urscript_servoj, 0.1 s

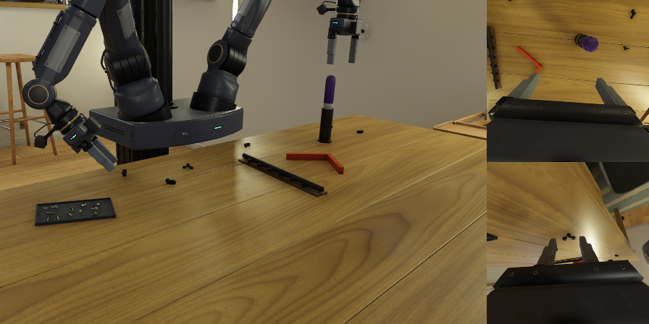R joints 25 36 -54 115 61 70 -170, 286 -402 36, 41 53 -74, -80 61 0, 43. L joints -2 18 -2 81 -20 82 3, 473 291 280, -1 -1 -100, 0 100 -1, 110. Torso joints 455. Base. Camera 1264 -976 397, -65 70 -30, 72 69 5
servoj([0.4352, 0.6255, -0.9452, 2.0143, 1.0629, 1.2271, -2.9630]) # right
rq_move(155) # right
servoj([-0.0339, 0.3125, -0.0360, 1.4114, -0.3423, 1.4270, 0.0506]) # left
rq_move(0) # left
set_torso([0.455])
set_base([0.000, 0.000, 0.0000])

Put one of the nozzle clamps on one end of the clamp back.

servoj([0.4262, 0.6423, -0.9196, 2.0381, 1.0974, 1.1935, -2.9786]) # right
rq_move(167) # right
set_base([0.000, 0.000, -0.0002])
